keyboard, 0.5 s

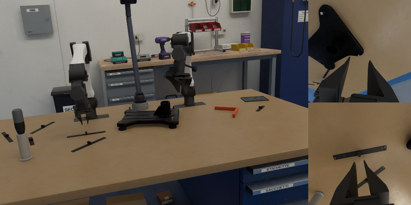R -361 426 1305, 2 100 0, 97 -2 26, 22. L 121 320 1388, -17 98 -12, 63 1 -78, 49. Camera 1251, -2 26 97, 100 6 0

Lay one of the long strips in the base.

R> a1 f3 w4 L> d104 r2 s21 i1 q23 l1 x14
